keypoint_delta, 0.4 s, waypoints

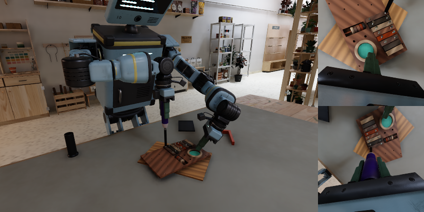R 15 279 729, 1 100 0, 38 -1 -92, 35. L 162 428 693, -53 84 6, 12 0 99, 0. Base. Camera 472, -1 31 95, 100 3 0

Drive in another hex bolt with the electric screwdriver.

R501501499504499487493499513 L499509501503500507502500498 B500500500
